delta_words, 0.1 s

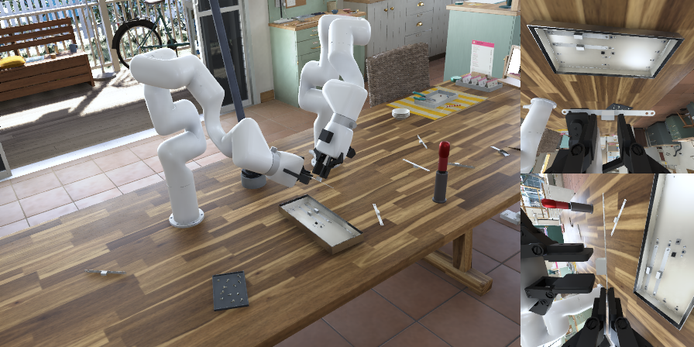R 83 732 1388, 70 54 47, -46 84 -30, 2. L 139 707 1373, -46 83 -32, 57 -1 -82, 27. Camera 920, -4 46 89, 100 8 0

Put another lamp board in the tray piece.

R right 0 close 2 L left 5 down 8 near 4 tipaway 0
